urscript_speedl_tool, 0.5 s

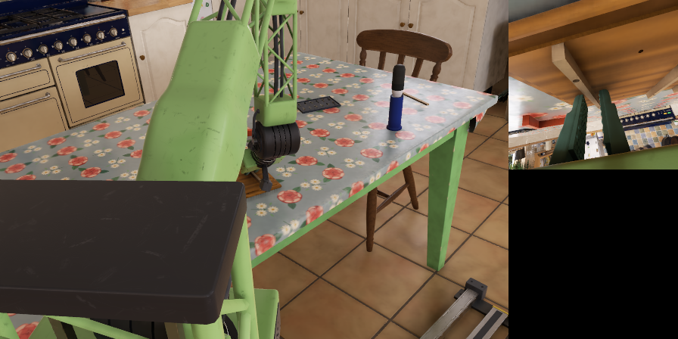R -59 619 1071, -31 70 64, -90 0 -43, 18. Base. Camera 633, -4 50 87, 100 7 0

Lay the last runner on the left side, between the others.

speedl(in_tool([-0.041, 0.001, -0.040, 0.00, 0.00, 0.00]), a=5)
rq_move(211)
set_base([0.000, 0.000, 0.000])
